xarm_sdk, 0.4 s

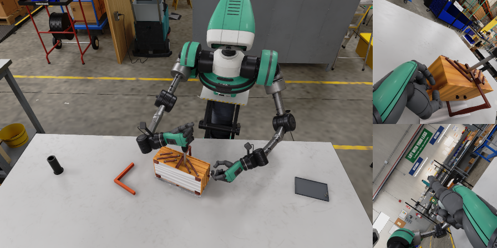R 556 -64 364, -83 51 20, 54 83 14, 0, tips 68 94 79, 22 33 67, 5 30 59, -11 28 54, -27 34 66. L 581 29 115, -21 -91 -35, -97 16 17, 5, tips 18 -33 106, 18 -61 108, 7 -44 74, -10 -40 66, -21 -39 59. Base. Camera 1273 101 1053, -70 -19 -69, -26 97 -1
right.set_servo_cartesian([555.8, -63.9, 363.6, 34.4, -75.8, -66.8])
right.set_gripper_position(0)
right.move_thumb(67.8, 94.4, 79.4)
right.move_index(21.9, 32.7, 67.3)
right.move_middle(5.0, 29.9, 59.1)
right.move_ring(-11.1, 27.6, 54.2)
right.move_little(-26.7, 33.8, 65.7)
left.set_servo_cartesian([580.9, 29.0, 115.1, 154.3, -67.1, -75.1])
left.set_gripper_position(41)
left.move_thumb(17.6, -32.9, 106.1)
left.move_index(18.0, -61.4, 107.7)
left.move_middle(6.5, -43.7, 74.0)
left.move_ring(-10.2, -39.9, 66.3)
left.move_little(-21.5, -38.7, 59.5)
base.move(0.0, 0.0, 0.0)

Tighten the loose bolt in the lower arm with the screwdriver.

right.set_servo_cartesian([557.4, -64.1, 359.9, 31.3, -75.3, -64.0])
right.move_thumb(64.4, 95.7, 79.5)
right.move_index(22.1, 33.7, 62.3)
right.move_middle(4.8, 33.0, 57.3)
right.move_ring(-11.4, 29.9, 50.2)
right.move_little(-26.9, 35.0, 61.8)
left.set_servo_cartesian([581.7, 28.8, 114.5, 154.2, -67.1, -75.0])
left.set_gripper_position(39)
left.move_thumb(17.8, -33.5, 106.2)
left.move_index(18.0, -60.7, 107.6)
left.move_middle(6.5, -43.8, 74.2)
left.move_ring(-9.9, -39.7, 65.5)
left.move_little(-21.3, -38.6, 59.5)
base.move(0.1, 0.0, 0.0)
